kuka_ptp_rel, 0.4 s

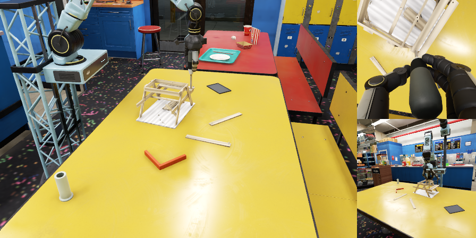R joints 0 30 10 103 -2 47 -94, 703 107 244, -1 6 -100, -24 97 6, 23, tips 0 -20 175, 30 19 177, 0 26 178, -30 107 171. Torso joints 509. Base. Camera 826 -1326 729, -12 86 -49, 99 14 -1

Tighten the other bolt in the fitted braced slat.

PTP_REL {A1 3.02, A2 1.32, A3 4.91, A4 -1.40, A5 -3.77, A6 2.56, A7 -22.87}
GRIP(8.5)
